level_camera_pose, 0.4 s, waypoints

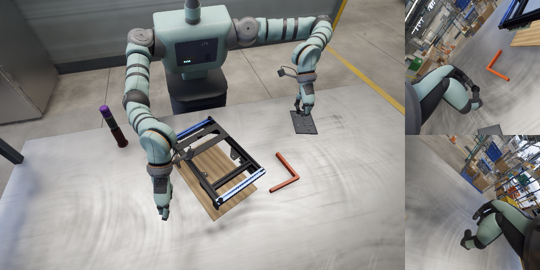R -116 575 217, 0 100 0, -6 0 -100, 17, tips 14 19 91, 14 60 91, 5 36 62. L 347 562 560, 0 100 0, -20 0 98, 5, tips 15 -25 91, 15 -49 92, 6 -37 58. Base. Camera 744, -3 77 64, 100 4 0
R471644304500600500494500400017t500500500i500500500m500500500 L587640390500600500480500598005t500500500i500500500m500500500 B500500500

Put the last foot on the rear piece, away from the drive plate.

R471644304500600500494500400016t500501500m499500500 L564644357500600500480500598001t500497499i501502499m500500501
